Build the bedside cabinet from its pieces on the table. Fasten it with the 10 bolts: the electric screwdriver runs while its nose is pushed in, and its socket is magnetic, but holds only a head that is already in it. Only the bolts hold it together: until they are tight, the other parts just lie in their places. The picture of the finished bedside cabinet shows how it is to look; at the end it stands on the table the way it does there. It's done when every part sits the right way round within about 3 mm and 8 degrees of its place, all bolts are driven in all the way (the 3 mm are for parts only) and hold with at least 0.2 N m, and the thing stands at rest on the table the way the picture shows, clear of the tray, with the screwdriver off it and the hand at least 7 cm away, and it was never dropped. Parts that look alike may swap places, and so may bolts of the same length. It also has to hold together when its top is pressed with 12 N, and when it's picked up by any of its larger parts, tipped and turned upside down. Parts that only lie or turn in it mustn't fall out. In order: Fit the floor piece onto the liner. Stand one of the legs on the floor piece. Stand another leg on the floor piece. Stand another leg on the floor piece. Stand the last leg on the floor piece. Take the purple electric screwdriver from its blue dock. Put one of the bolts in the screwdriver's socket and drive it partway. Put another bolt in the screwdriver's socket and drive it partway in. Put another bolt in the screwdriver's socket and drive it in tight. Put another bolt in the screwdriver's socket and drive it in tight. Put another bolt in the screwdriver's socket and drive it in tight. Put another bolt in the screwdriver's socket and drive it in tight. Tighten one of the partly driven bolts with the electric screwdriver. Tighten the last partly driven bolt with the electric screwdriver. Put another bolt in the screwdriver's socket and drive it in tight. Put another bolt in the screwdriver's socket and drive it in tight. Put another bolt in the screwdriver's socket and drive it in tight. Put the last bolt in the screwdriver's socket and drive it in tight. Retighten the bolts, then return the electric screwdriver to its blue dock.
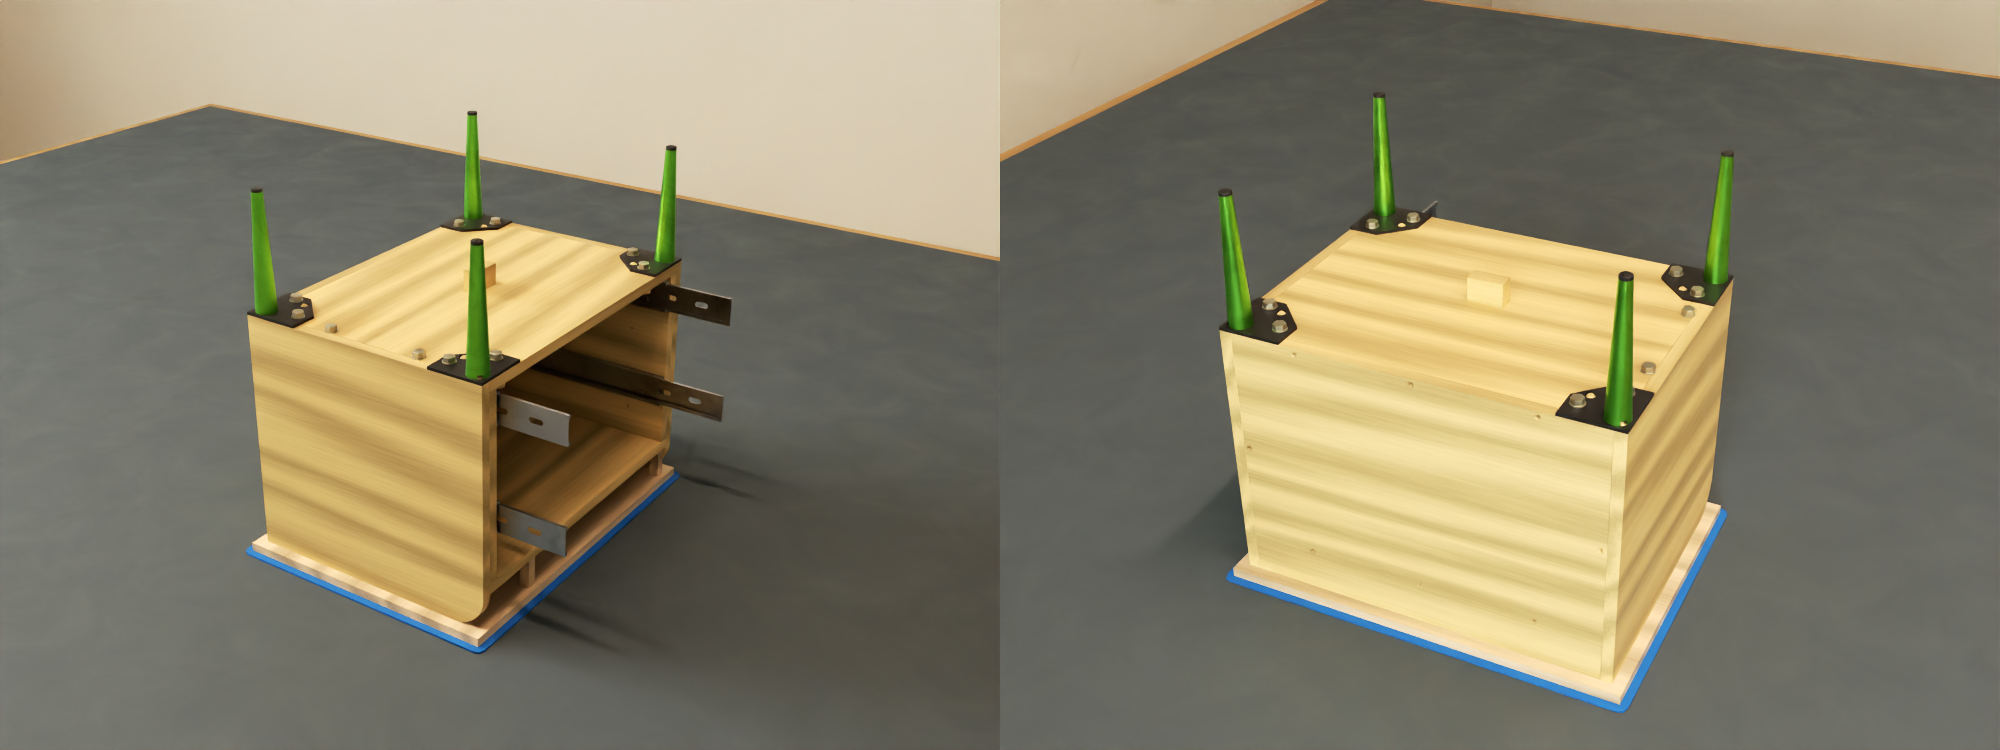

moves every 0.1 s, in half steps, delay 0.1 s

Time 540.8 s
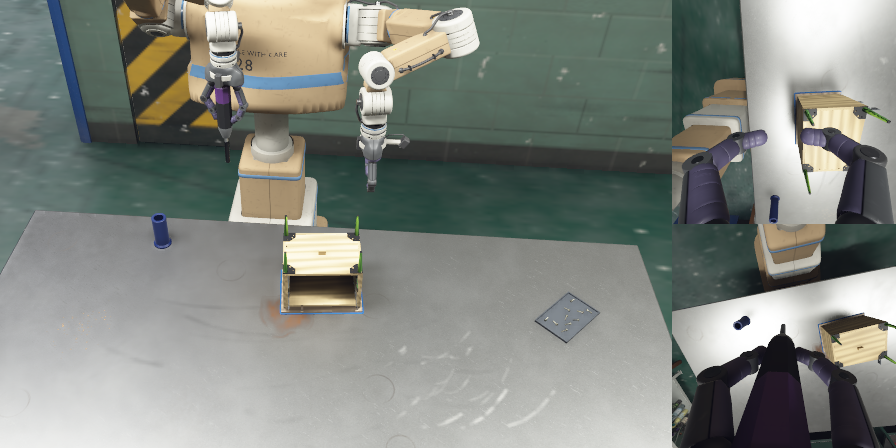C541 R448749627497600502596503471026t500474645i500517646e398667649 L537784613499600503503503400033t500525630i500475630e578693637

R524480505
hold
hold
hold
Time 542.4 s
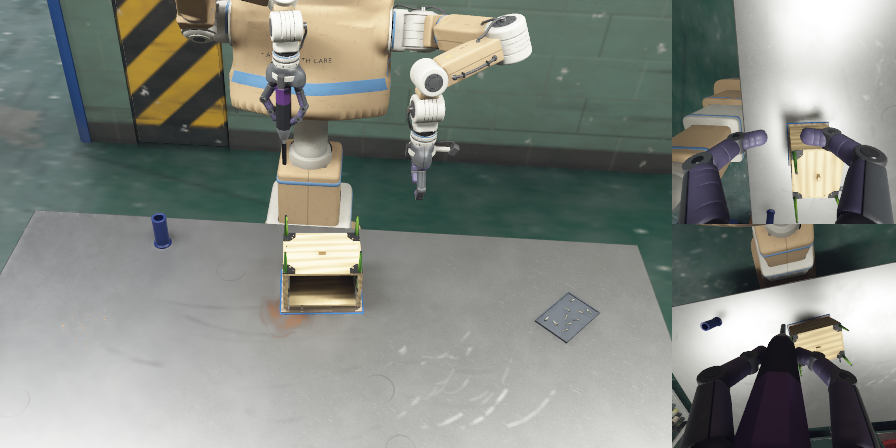C541 R485746620498600502596502471026t500474645i500517646e433665644 L569784606499600503504503400033t500525630i500475630e607693631

B512572502
B512571501
B512568501
B511564501
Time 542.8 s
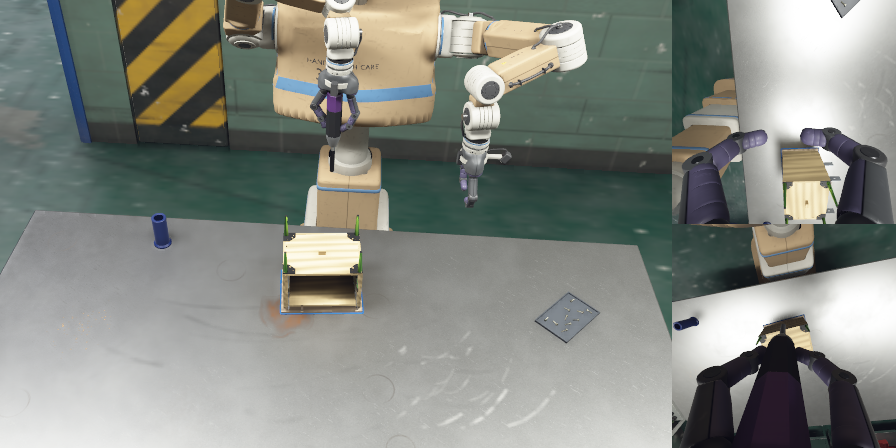C541 R515746614498600502596503472026t500474645i500517646e462665638 L598784600499600503504503400033t500525630i500475630e636693625

B510557502
B508550501
B507542501
B505531501
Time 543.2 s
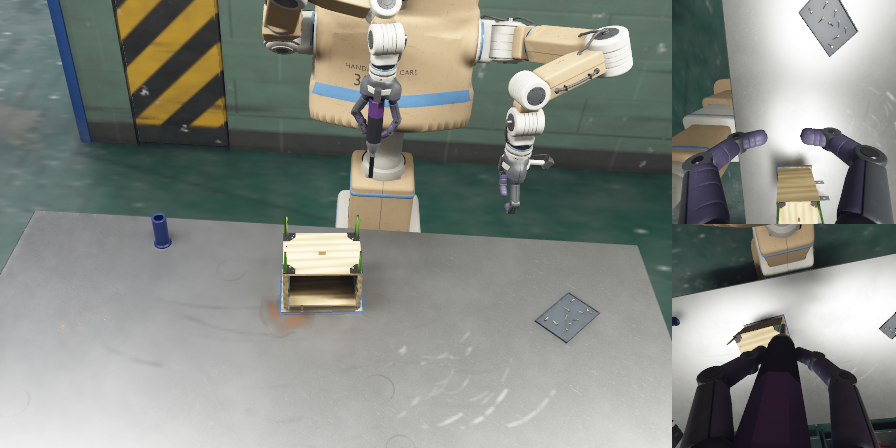C541 R537746609498600502596503472026t500474645i500517646e485664632 L621784596499600503505503400033t500525630i500475630e659693620

B504521501
hold
hold
hold
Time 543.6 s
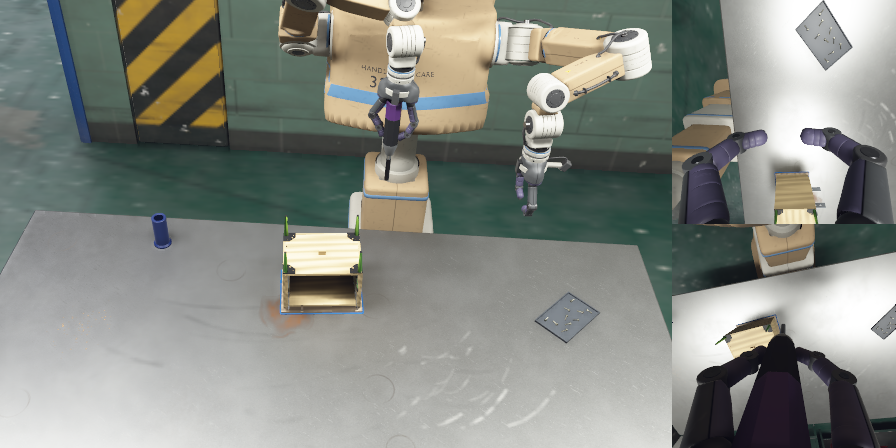C541 R545746607498600502596503472026t500474645i500517646e494664630 L628784594499600503505503400033t500525630i500475630e668693618

hold
hold
hold
hold
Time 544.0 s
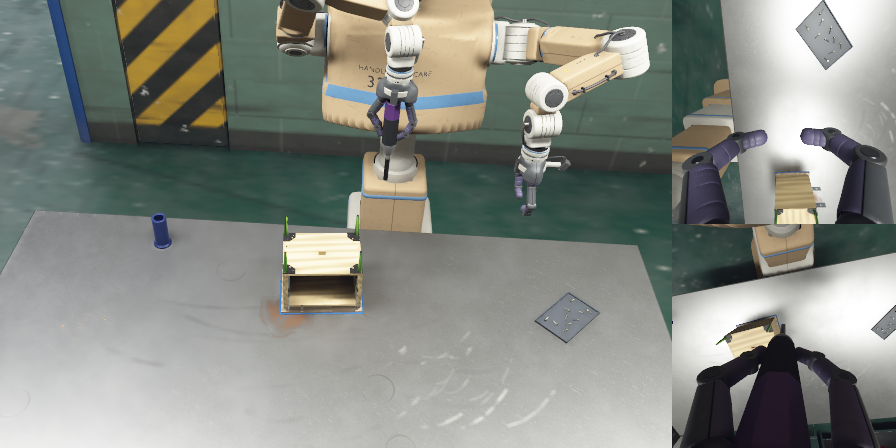C541 R544746608498600502596503473026t500474645i500517646e495665630 L628784594499600503505503400033t500525630i500475630e669693619

hold
Rt500527490
hold
hold
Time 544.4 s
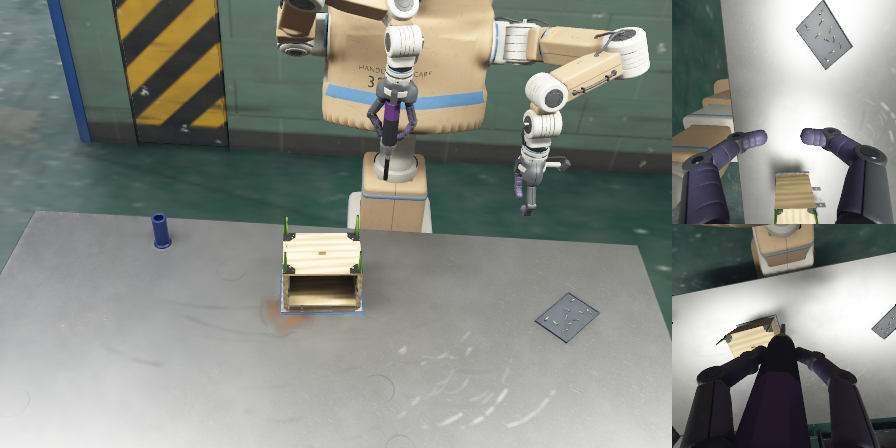C541 R544746608498600502596502472027t500474646i500517646e495665630 L627784594499600503505503400033t500525630i500475630e669693618

Rt500527489
hold
hold
hold
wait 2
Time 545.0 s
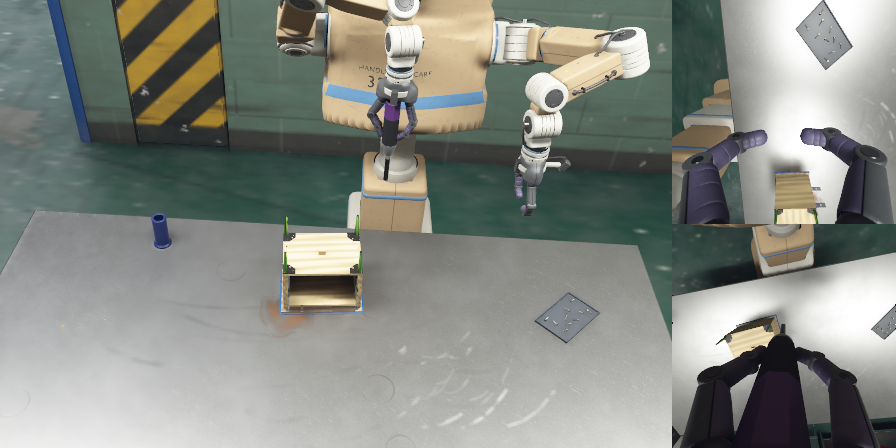C541 R544746608498600502596503472027t500474646i500517646e495665630 L628784594499600503505503400033t500525630i500475630e669693618

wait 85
L498496502t500494500i500505500
L504488498500496500500
L512488493500490500500i500505500
L523514487500484500500t500501500i500501500
L535548480500478500500t500500499i500505498
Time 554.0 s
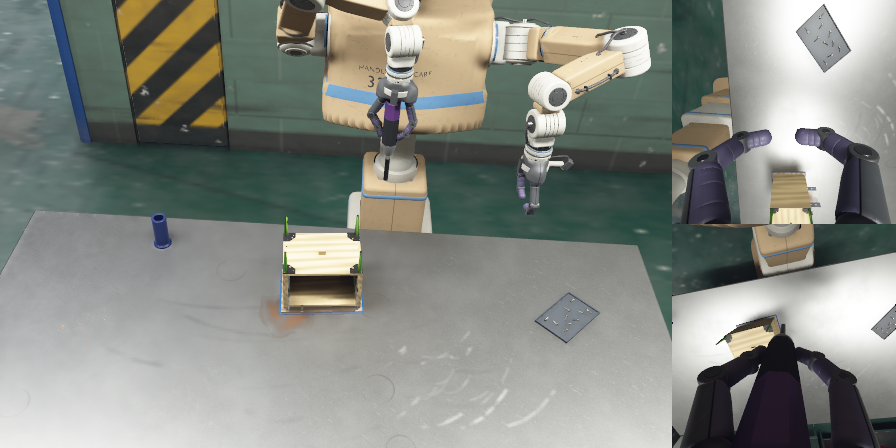C541 R544746608498600502596503472027t500474646i500517646e495665630 L629783593498600503509503400023t500520630i500480630e669693619

L543572474500472498500t500495497i500512495
L545580472498470498500t500489495i500518491
L545584472498468498500i500513494
L545582472498470500500t500504504i500491505
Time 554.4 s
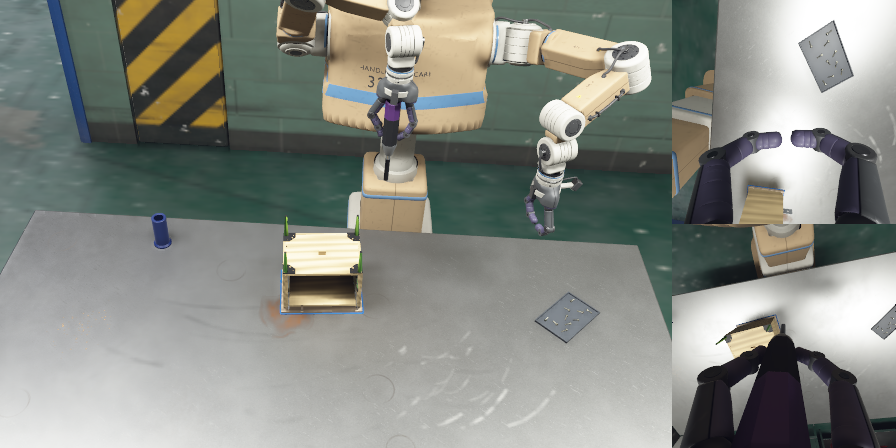C541 R544746607498600502596503472027t500474646i500517646e495665630 L638798588498600504528504404002t500513626i500493624e672702618

L547584470498468500500t500508505
L547580468498468500500
L547582470496468498500
L547582472496470498500
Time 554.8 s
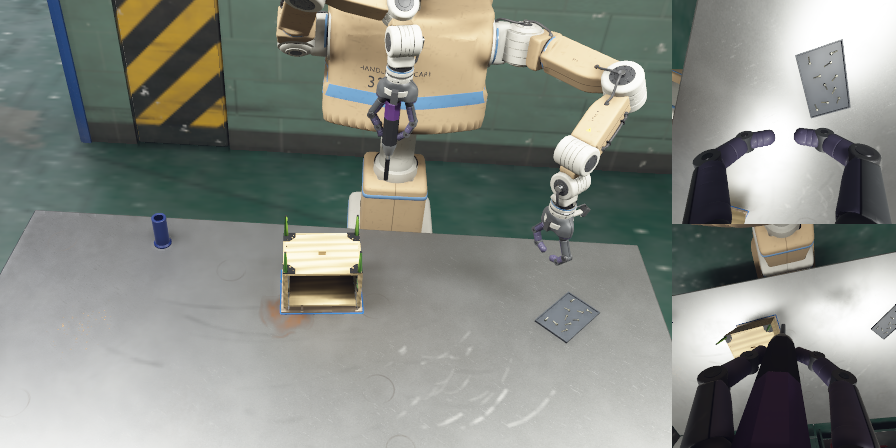C541 R544746608498600502596502472027t500474646i500517646e495664630 L648816582497600504549504413019t500519630i500483630e673713616

L543580474498472498500
L535576475498474500500
L519562483496482500500
L508548492496488500500
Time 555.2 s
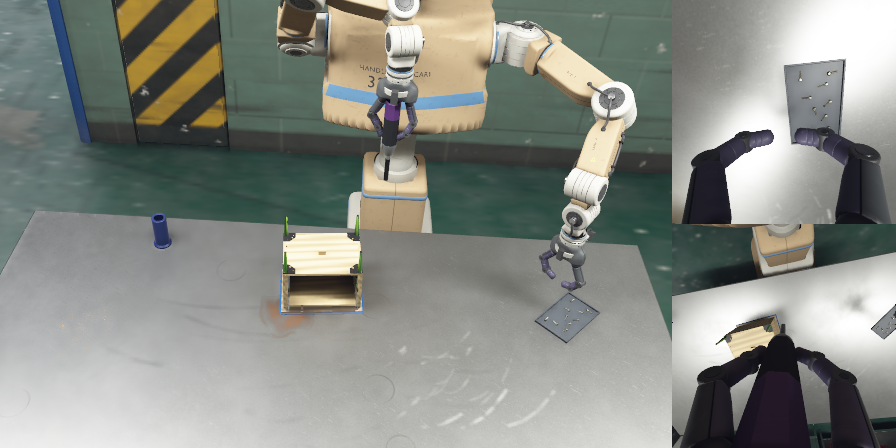C541 R544746608498600502596503472027t500474646i500517646e495664630 L657833577497600503565504424021t500519630i500482631e670725614

L500524498
L498506502
hold
hold
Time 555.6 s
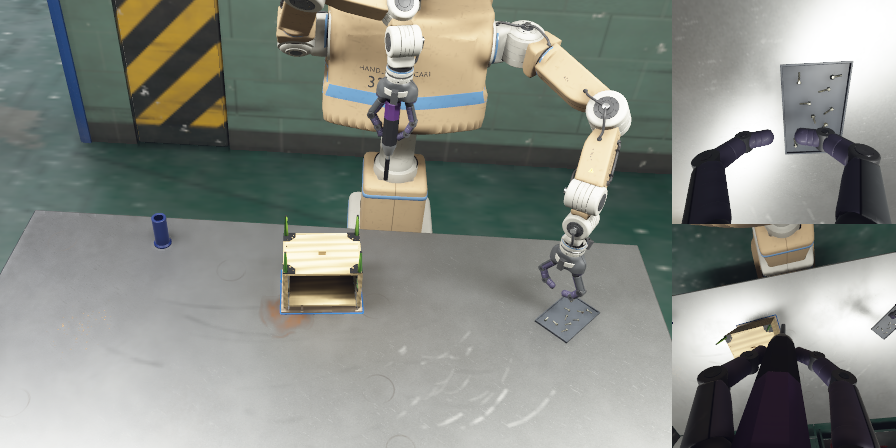C541 R544746608498600502596503472027t500474646i500517646e495664630 L657838576497600502567503426021t500519630i500482631e668730614

hold
hold
hold
hold
hold
Ri500461476
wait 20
L498506502
L496526504
L496542504500500498500
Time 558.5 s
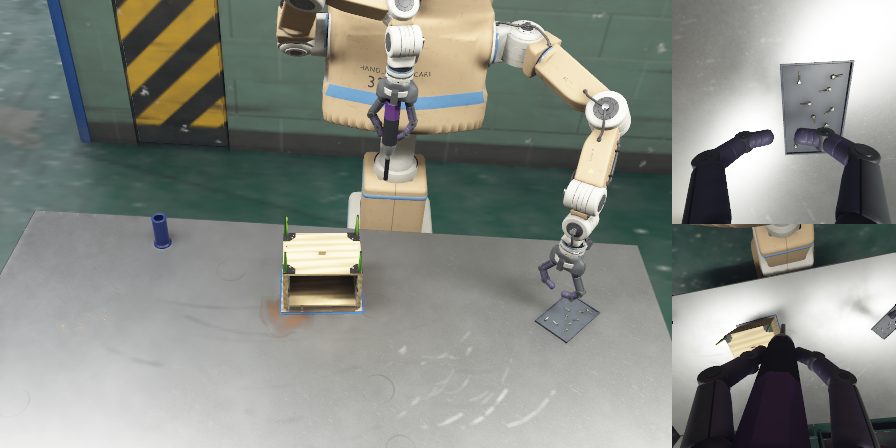C541 R544746608498600502596503472027t500474646i500517646e495664630 L657839576497600502567503426021t500519630i500482631e668730614

L498548502
L500544502
L498534502
L498520502
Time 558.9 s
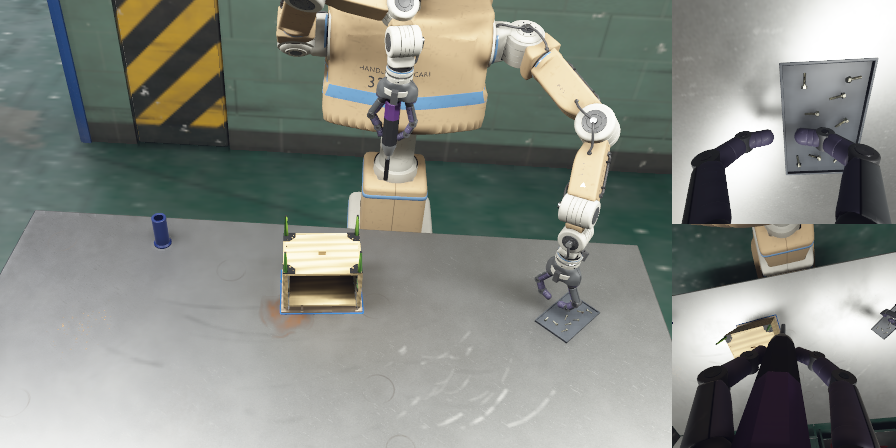C541 R544746607498600502596503472027t500474646i500517646e495664630 L657849576498600502567503426021t500519630i500482631e663738613

L498506502
hold
hold
hold
hold
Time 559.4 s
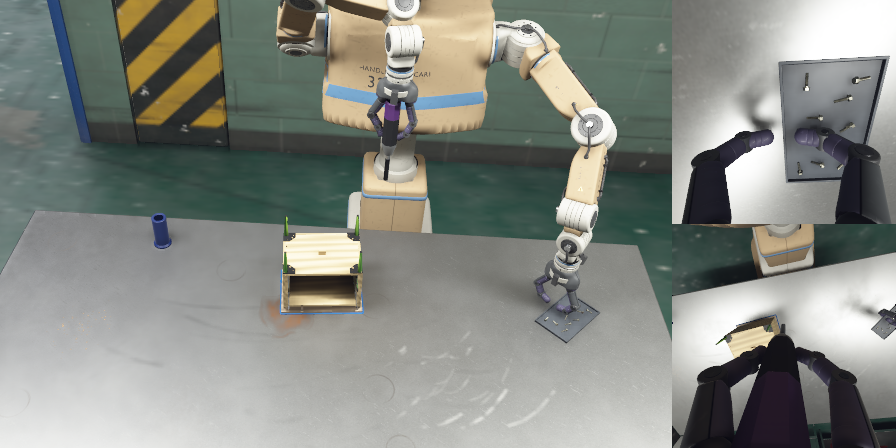C541 R544746608498600502596503472027t500474646i500517646e495664630 L657851576498600502567503426021t500519630i500482631e662740613

L498496502500498500500
L498496504
L498498504
L500498504
hold
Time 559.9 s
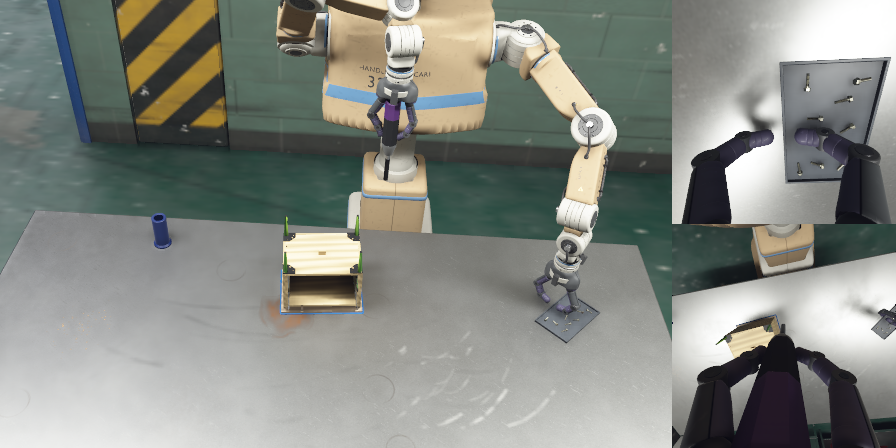C541 R544746608498600502596503472027t500474646i500517646e495664630 L657852576498600502568503427021t500519630i500482631e662740613

hold
L498498502t500495500i500505500
Lt500494500
Li500505500
L498496504t500497500i500505500
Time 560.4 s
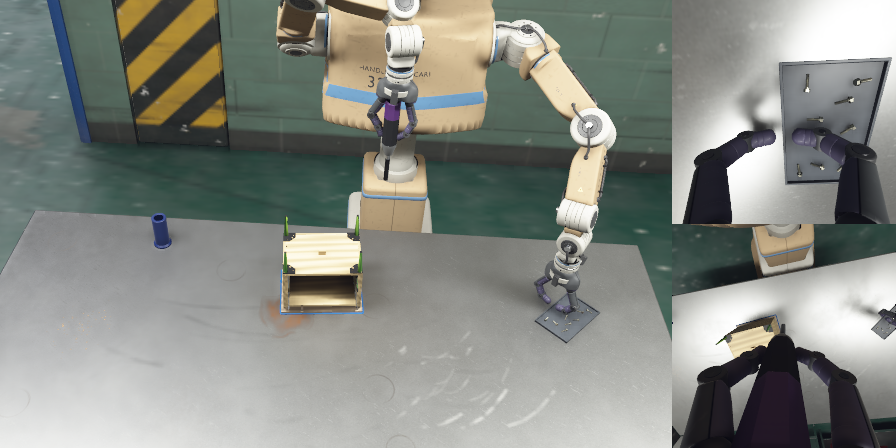C541 R544746608498600502596503472027t500474646i500517646e495664630 L657852576498600502568503427014t500515630i500485631e662740613

Lt500498500i500505500
Lt500497500i500505500
Lt500497500i500505500
Lt500496500i500505500
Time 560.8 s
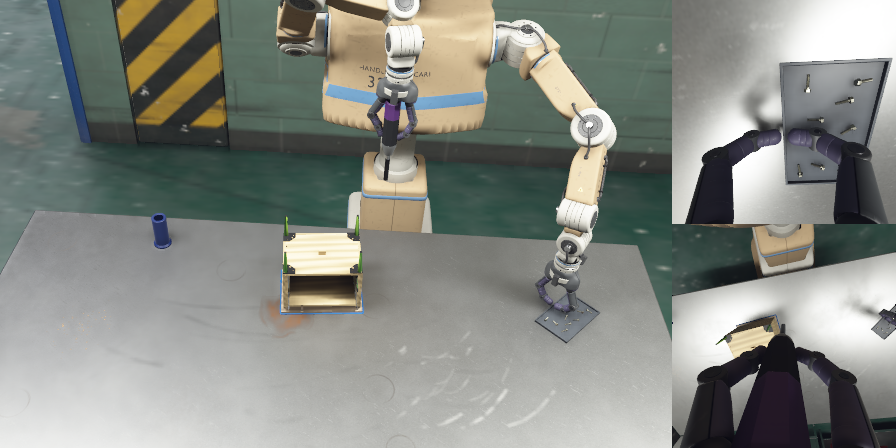C541 R544746608498600502596503472027t500474646i500517646e495664630 L657852576498600502568503427004t500512630i500491631e662740613

Lt500496500i500504500
L498498502t500496500i500500499
Lt500498498i500506496
hold
Li500507497
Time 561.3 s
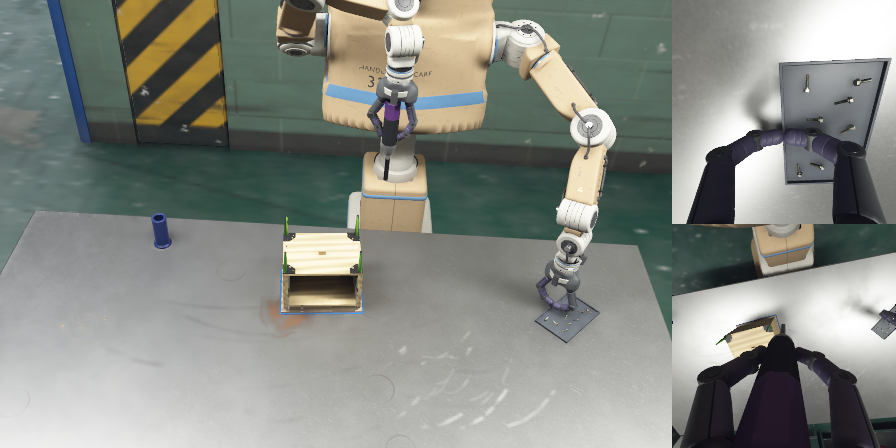C541 R544746608498600502596503472027t500474646i500517646e495664630 L657852576498600502568503427000t500508630i500493631e662740613

hold
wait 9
Le505540520
hold
hold
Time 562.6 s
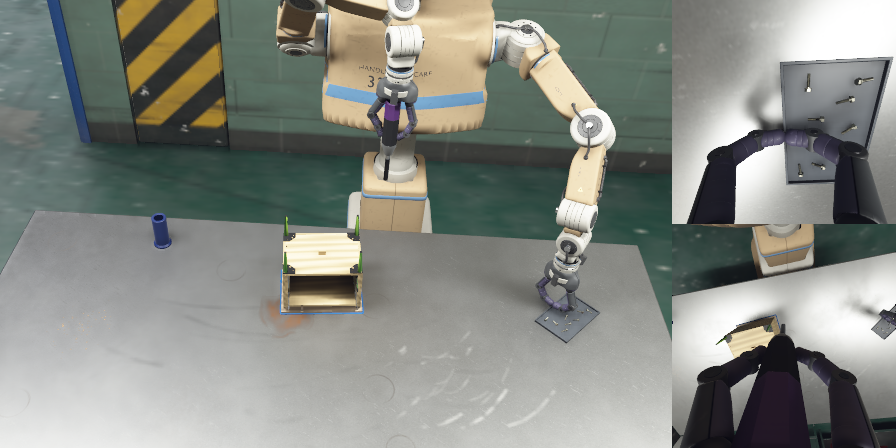C541 R544746608498600502596503472027t500474646i500517646e495664630 L656852576498600501568502426000t500508629i500494631e662743614

L496500510
L487500521500498500500
L475498533t500497499
L466500541502498500500t500494498
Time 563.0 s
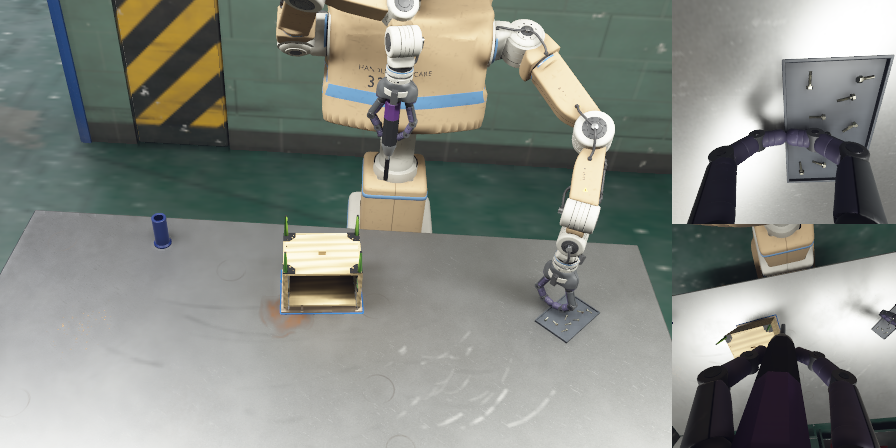C541 R544746607498600502596503472027t500474646i500517646e495664630 L656852577498600501568502427000t500510630i500496630e664745616

L458500548502498500500t500494497i500503498
L456500548502498502500t500494498i500501499
L456500546502498502500i500501499
L458500544502498502500t500493497i500502499
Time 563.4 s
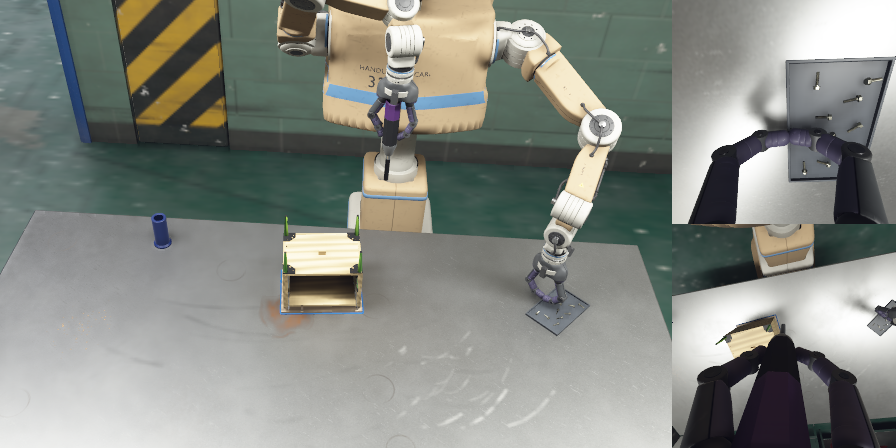C541 R544746608498600502596503472027t500474646i500517646e495664630 L650851583498600501570502428000t500512631i500499628e668745619

L456500546502498502500
L456500546502498502500t500492496
L456500546502498502500i500502499
L456500544502498500500t500491496i500503498
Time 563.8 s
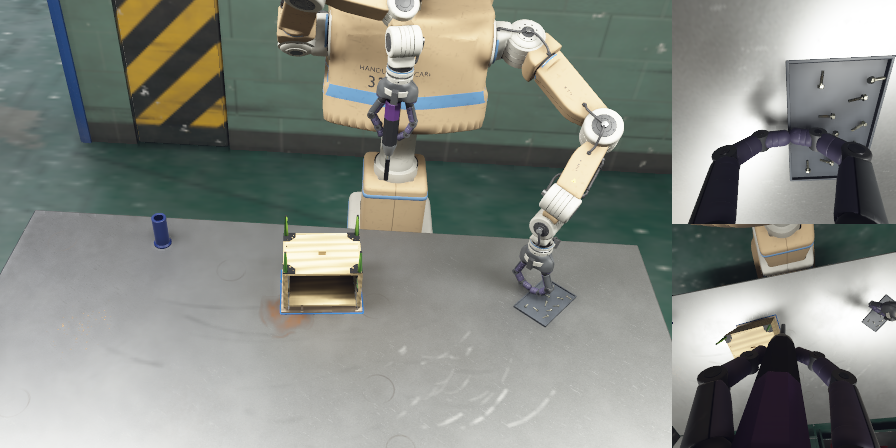C541 R544746607498600502596503472027t500474646i500517646e495664630 L643851590498600501571502430000t500513631i500499628e669746620

L458500542502498500500t500492495i500504497
L456500542502498502500t500491495
L456500542502498502500t500490495i500506497
L458498540502498502500t500490494i500506496
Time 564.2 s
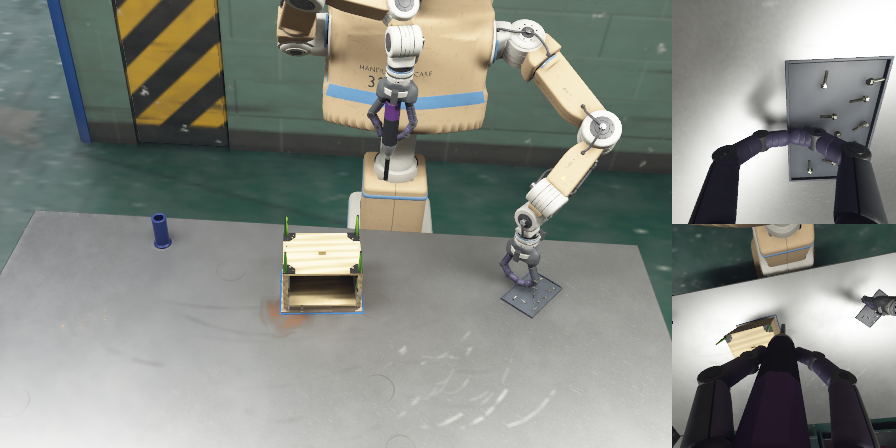C541 R544746608498600502596503472027t500474646i500517646e495664630 L636851597498600501573502431000t500512631i500499628e669747621

L463498536500498500500t500490494i500507495
L467500531500498500500t500489494i500508495
L477500523t500488493i500509494
L485498515
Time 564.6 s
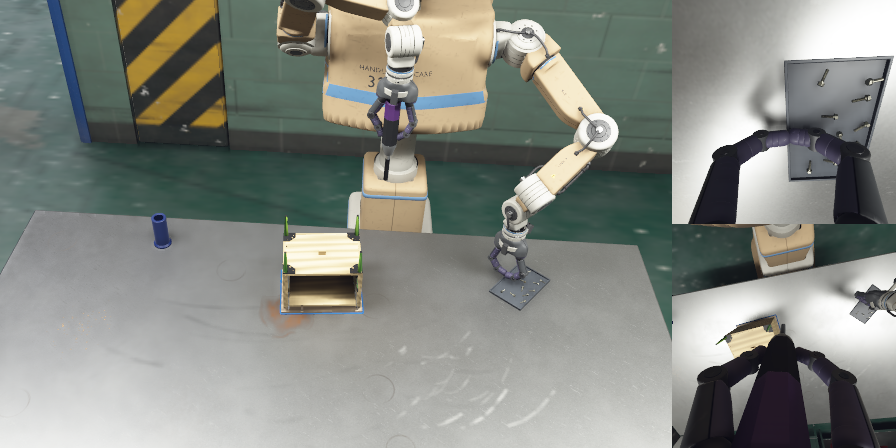C541 R544746608498600502596503472027t500474646i500517646e495664630 L629851603498600500574502433000t500511631i500499628e667749620

Lt500488493i500510493
Lt500487492i500511492
Li500512492
Lt500487492i500513491e503532524
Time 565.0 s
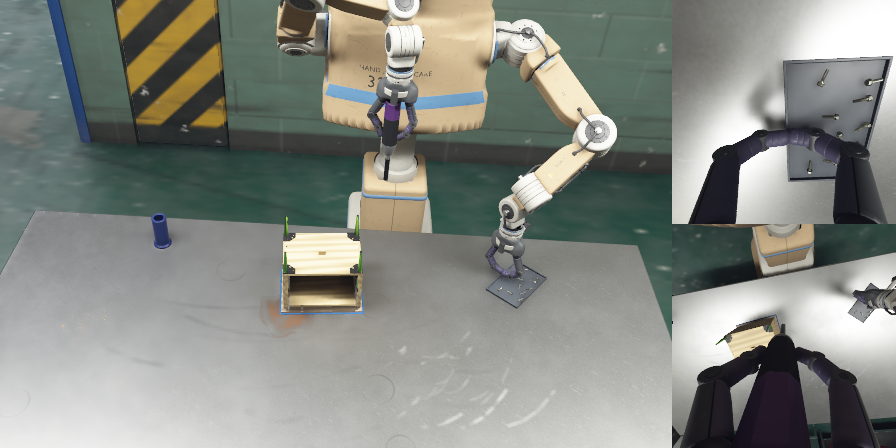C541 R544746608498600502596503472027t500474646i500517646e495664630 L628851604498600501574502433000t500510631i500499629e667750620

Li500512491
Lt500492494i500506495
Lt500500498i500495500
Lt500504499i500489501
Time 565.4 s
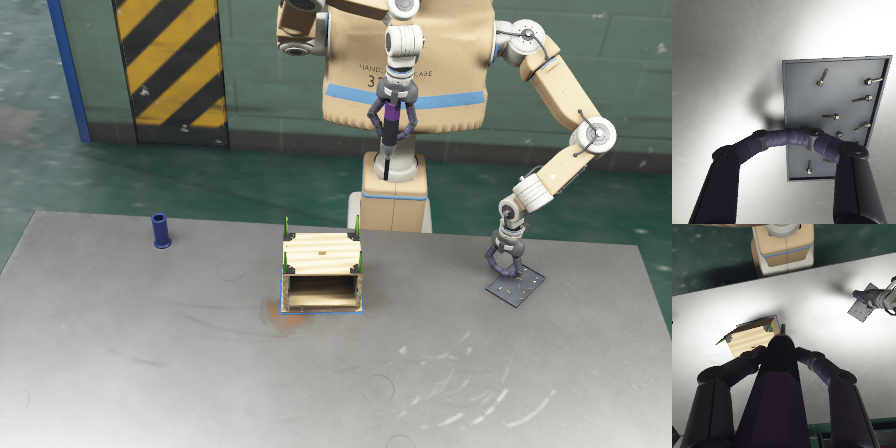C541 R544746608498600502596503472027t500474646i500517646e495664630 L628851604498600501574502433000t500510631i500498629e667754624

Li500489502
hold
Li500497501
hold
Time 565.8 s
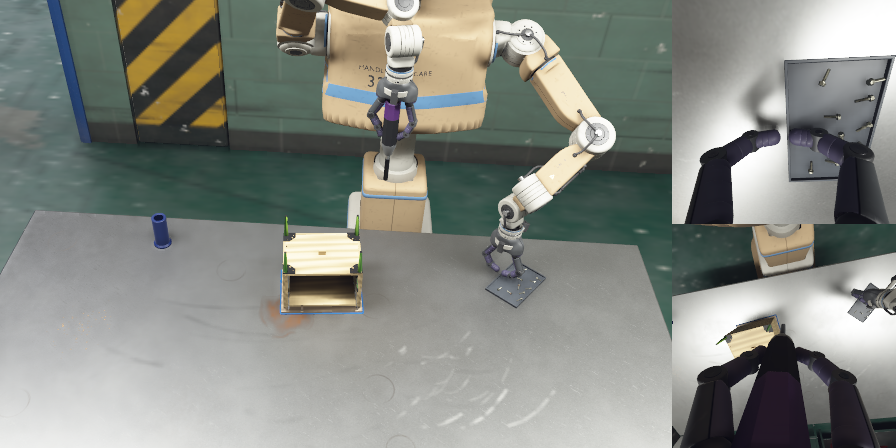C541 R544746608498600502596503472027t500474646i500517646e495664630 L628851605498600501574503433009t500513630i500488630e667754624

Lt500502500i500498500
L498496502
L498492502i500498500
L498486502
L500486502
L500490502
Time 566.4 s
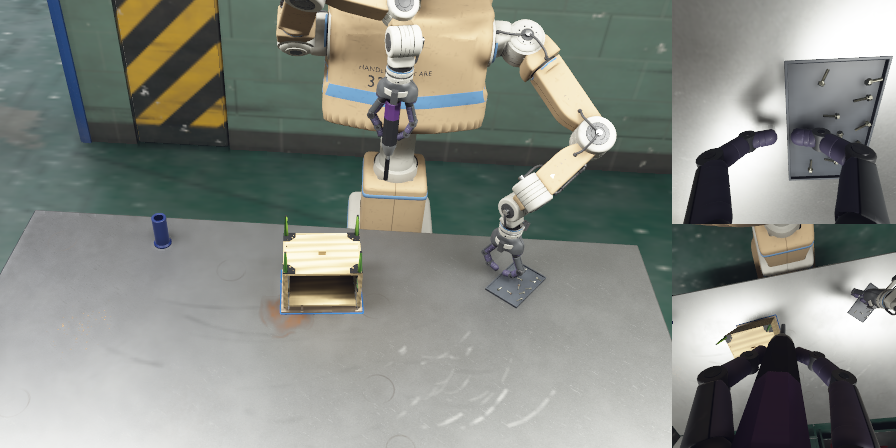C541 R544746608498600502596503472027t500474646i500517646e495664630 L628850605498600501574503433013t500515630i500485631e668753624

hold
hold
hold
hold
hold
hold
hold
hold
hold
Ri500461475
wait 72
L498490502
L498472502
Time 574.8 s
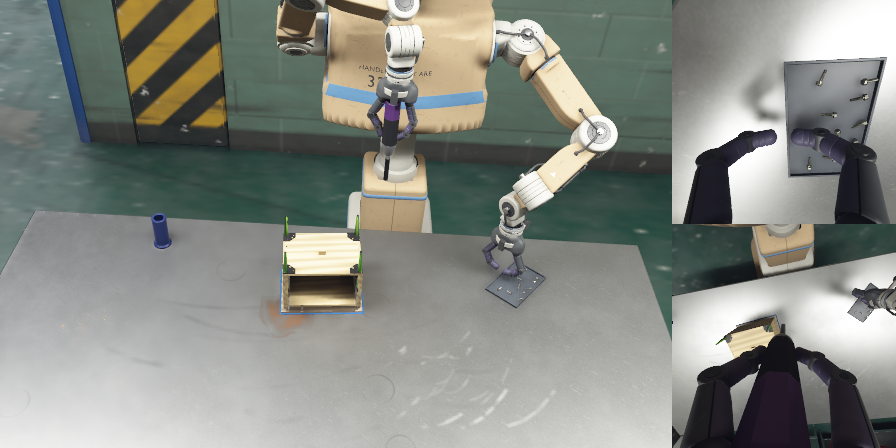C541 R544746608498600502596503472026t500474646i500517646e495664630 L628850605498600501574503433014t500515630i500485631e668753623

L500456502500502500500
L500450500500508500500
L502456500500516498500
L504470498500528496500
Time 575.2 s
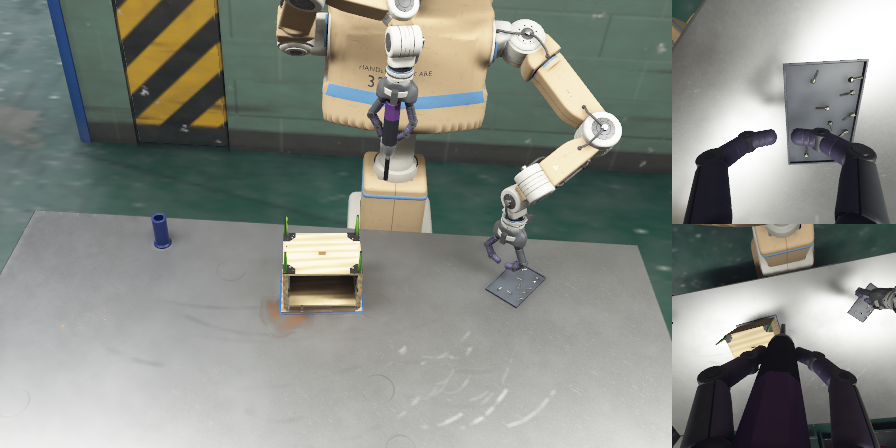C541 R544746608498600502596503472026t500474646i500517646e495664630 L628843605497600501572503431014t500515630i500485631e670750623

L506484498500540496500
L510494498498556496500
L514498495498568494500
L518498493498576492500
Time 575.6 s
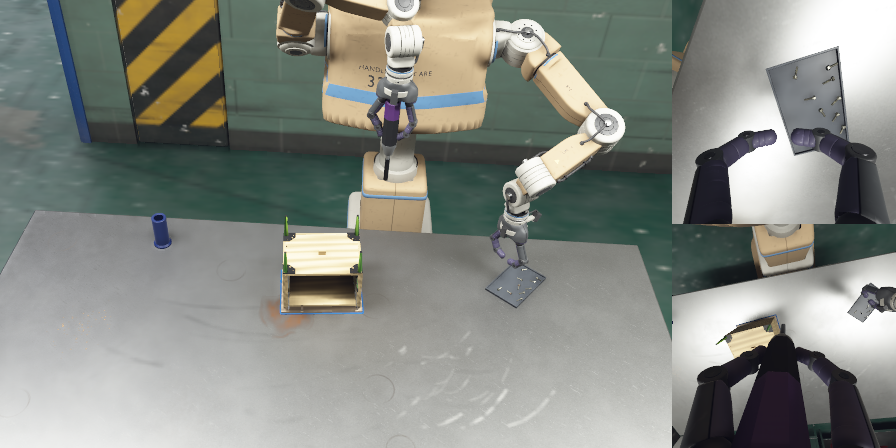C541 R544746608498600502596503472026t500474646i500517646e495664630 L630839603500600501550501414014t500515630i500485631e671747622

L518498491498580490500
L520498491500584490500
L520498491502584490500
L520498491502584490500
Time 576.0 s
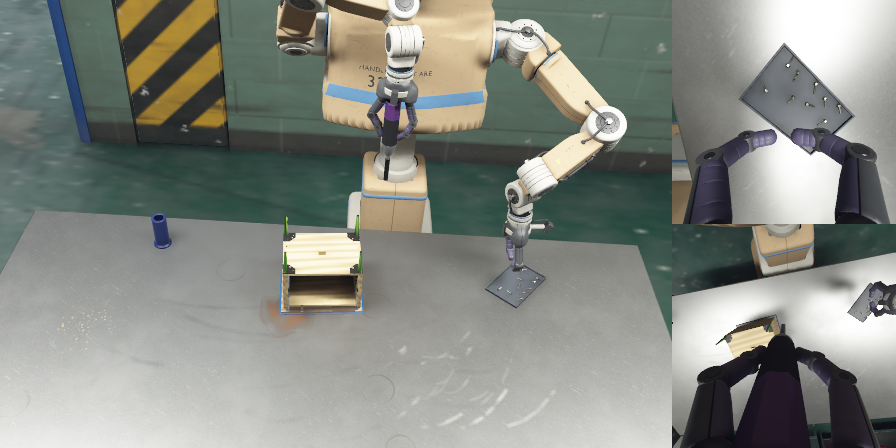C541 R544746608498600502596503472026t500474646i500517646e495664630 L634839600506600498496498400014t500515630i500485631e671745621

L518498493502580490500e502484492
L514496495500572490500
L510496498500556492500
L504496500500530494500
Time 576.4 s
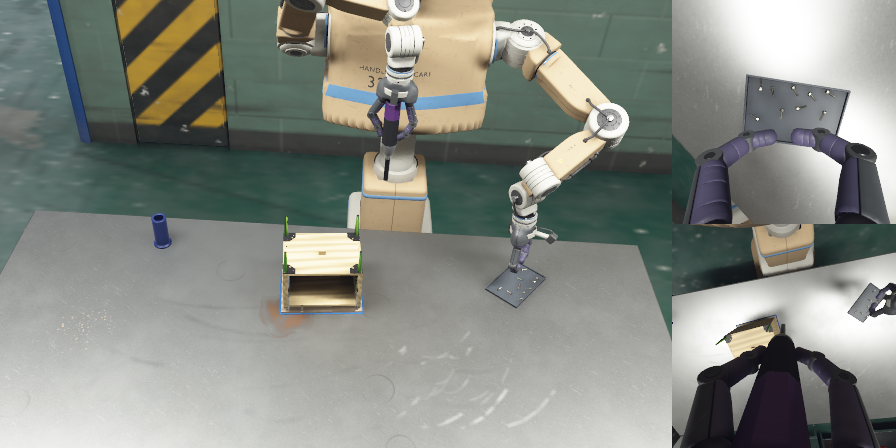C541 R544746608498600502596503472026t500474646i500517646e495665630 L637839597511599495443502418014t500515630i500485631e672742620

hold
L498498502500502500500
hold
hold
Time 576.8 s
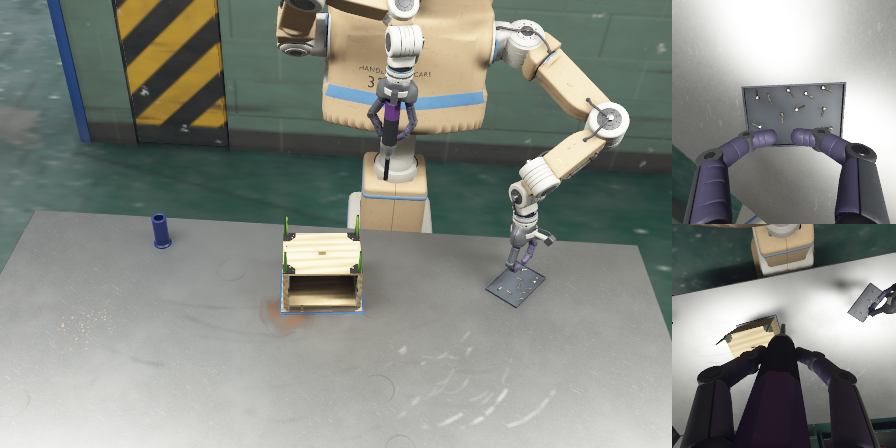C541 R544746608498600502596503472026t500474646i500517646e495665630 L638839596512599493433503426014t500515630i500485631e672742620

L498496502
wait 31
L498498502
L500514502500504500500
L500532504500510500500
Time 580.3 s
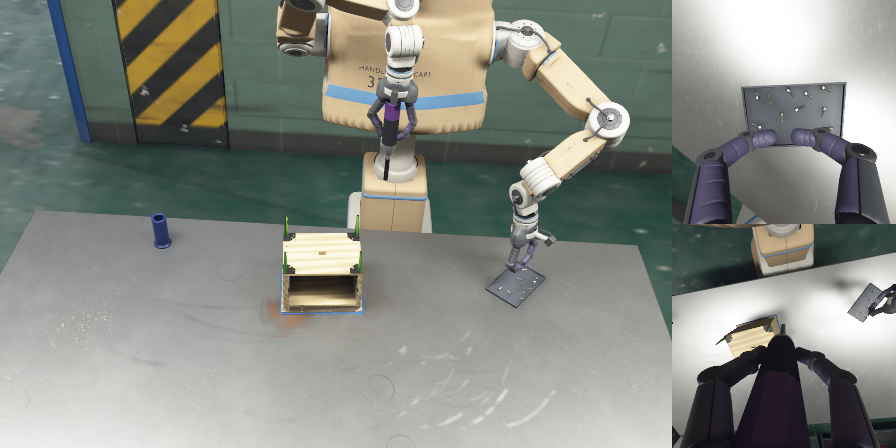C541 R544746608498600502596503472026t500474646i500517646e495665630 L638840596512599493433503426014t500515630i500485631e672742620

L502542506500512500500
L500542506500512500500
L500534504
L500522502
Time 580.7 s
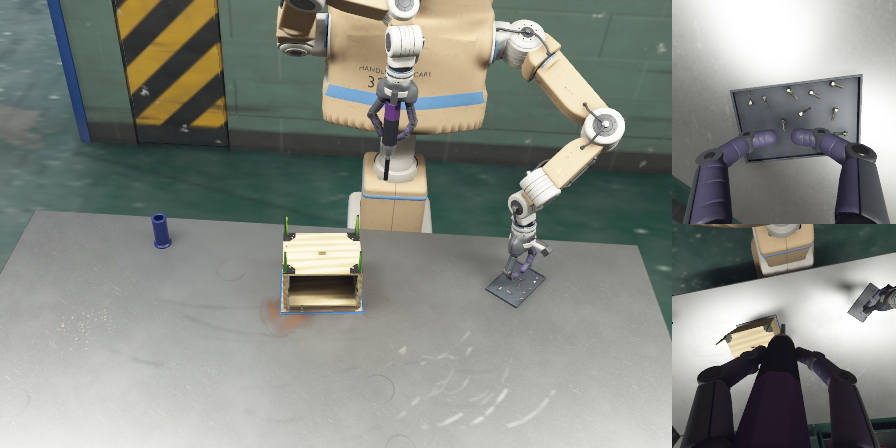C541 R544746608498600502596503472026t500474646i500517646e495665630 L638849597511599493427504432014t500515630i500485631e671746621

L498510504498502500500
L498502502
hold
hold
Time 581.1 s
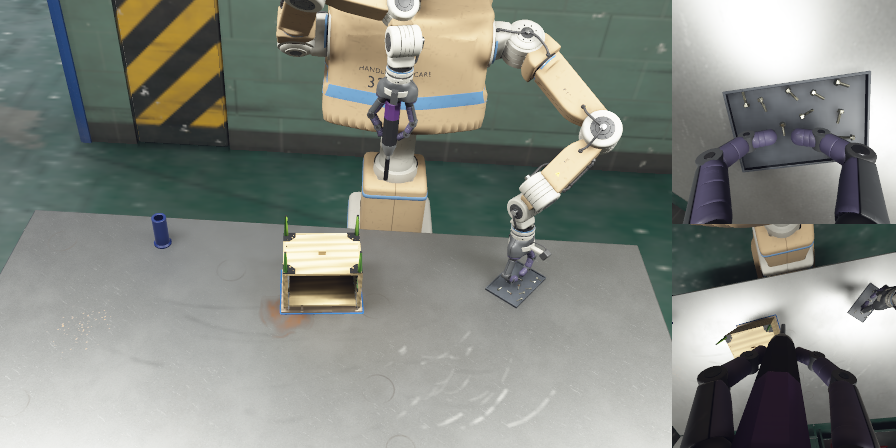C541 R544746608498600502596503472026t500474646i500517646e495665630 L638851597511599492426503433014t500515630i500485631e670748622

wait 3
L498496502500498500500
L500498502
hold
hold
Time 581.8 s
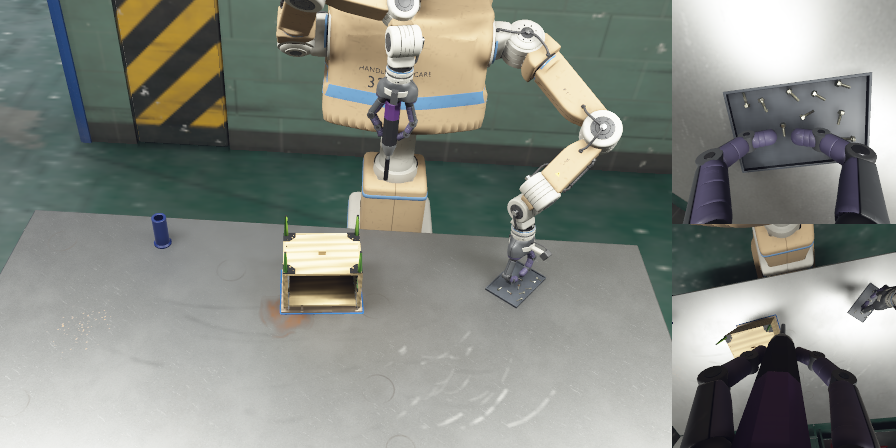C541 R544746608498600502596503472026t500474646i500517646e495665630 L638851597511599492427503432014t500515630i500485631e670748622

L498498502
Lt500495501i500505500
hold
L498498502t500495500i500505500
Lt500496500i500505500
L498494502t500497500i500505500
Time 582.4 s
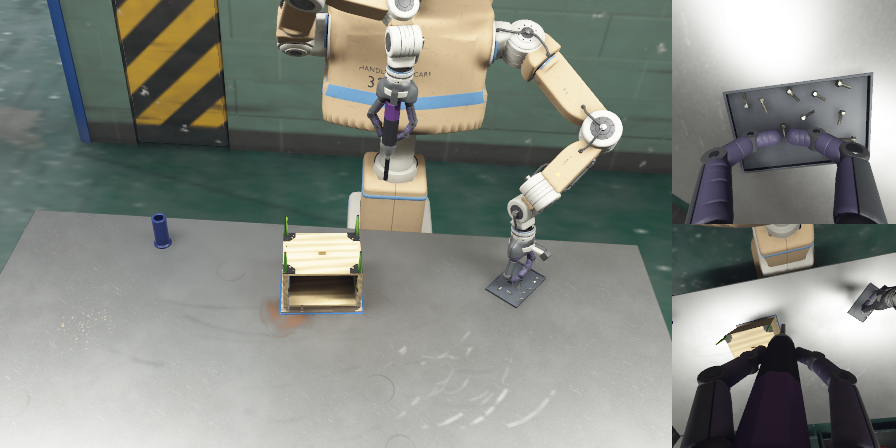C541 R544746608498600502596503472026t500474646i500517646e495665630 L638852597511599492427503432004t500510630i500489631e670748622

Lt500497500i500505500
L498502502t500499500i500501500
Lt500498499i500504498
Lt500497498i500505497
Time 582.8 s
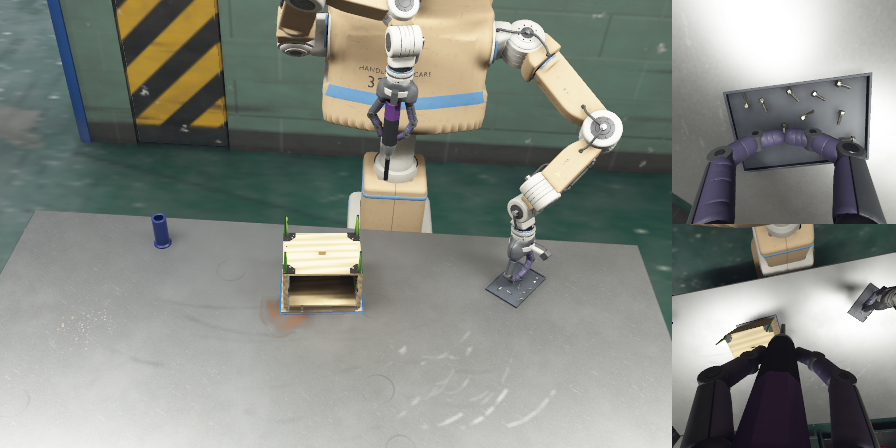C541 R544746608498600502596503472026t500474646i500517646e495665630 L638852596511599492427503432000t500507630i500494631e670748622

hold
hold
hold
L498498502
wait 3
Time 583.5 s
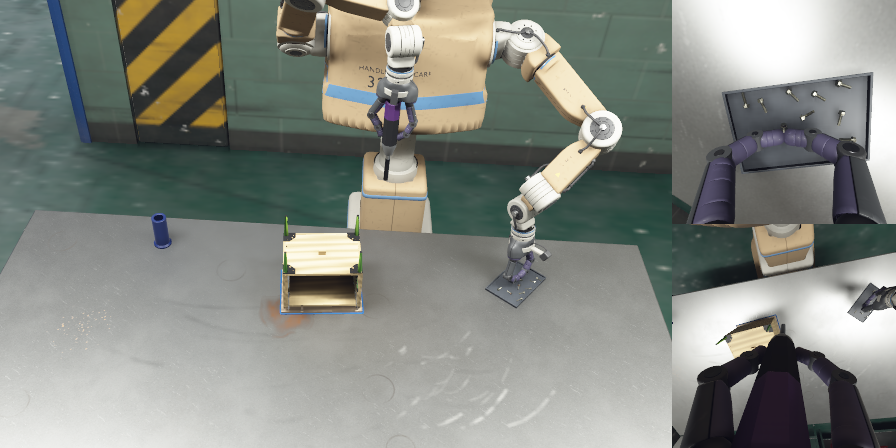C541 R544746608498600502596503472026t500474646i500517646e495665630 L638852596511599492427503432000t500507629i500493630e670748622

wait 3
Rt500527490
hold
Le507526524
hold
L502498504
L500492502
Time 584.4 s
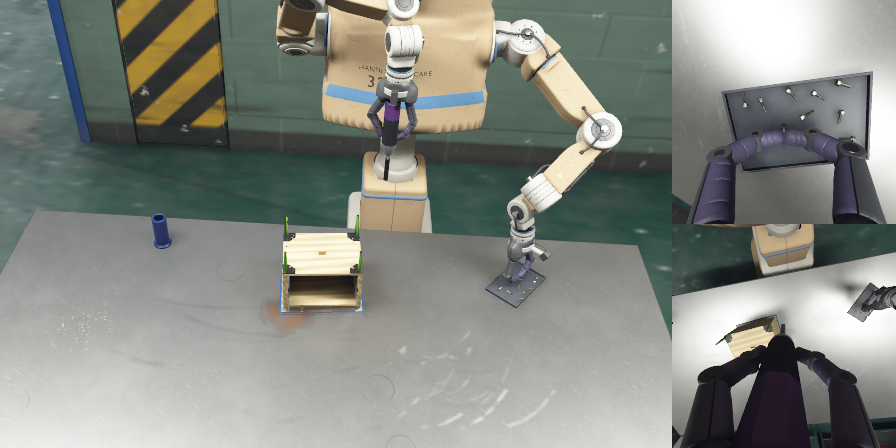C541 R544746608498600502596503472027t500474646i500517646e495664630 L638852597511599492427503432000t500507630i500494630e671751625

L500482502
L498468502
L500458502
L498458502
